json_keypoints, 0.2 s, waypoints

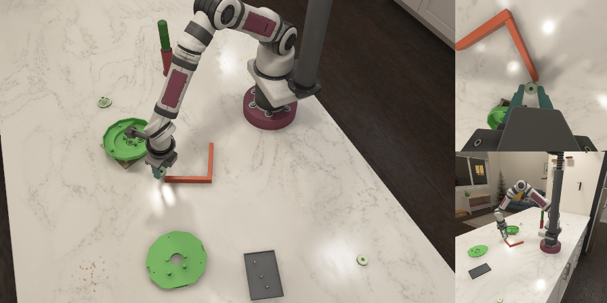R 394 113 38, 5 -25 -97, 79 60 -11, 28. Camera 464 763 943, -23 -56 -80, -92 39 -1
{"arm": {"points": [388.0, 143.1, 153.9, 375.0, 98.5, 40.7, 413.0, 127.1, 35.2]}}

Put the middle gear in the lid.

{"arm": {"points": [388.3, 140.6, 155.2, 386.2, 105.8, 39.9, 402.7, 117.0, 38.0]}}
